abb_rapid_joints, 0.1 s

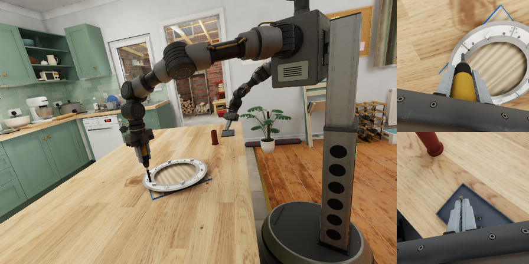R joints 70 26 -107 80 -28 6 -120, 560 -75 48, 11 60 -79, 99 -17 0, 2. L joints 89 54 -121 46 -65 21 -92, 518 652 139, -1 1 -100, 0 -100 -1, 30. Torso joints 797. Base. Camera -186 1061 440, 65 -71 -28, -76 -63 -15
T_ROB_R: MoveAbsJ [69.9,26.5,-107.4,80.0,-27.6,5.6,-119.9], vmax, fine, tool0;
T_ROB_R: g_MoveTo 1.7;
T_ROB_L: MoveAbsJ [88.7,53.7,-121.4,46.4,-65.0,20.8,-92.3], vmax, fine, tool0;
T_ROB_L: g_MoveTo 30.2;
Set_torso [797.2];
Set_base [0.0,0.0,0.0];

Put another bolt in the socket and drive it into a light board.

T_ROB_R: MoveAbsJ [69.9,26.8,-107.4,80.3,-27.5,5.4,-119.9], vmax, fine, tool0;
T_ROB_R: g_MoveTo 0.0;
T_ROB_L: MoveAbsJ [91.1,55.0,-121.0,49.2,-67.0,19.6,-91.9], vmax, fine, tool0;
T_ROB_L: g_MoveTo 1.3;
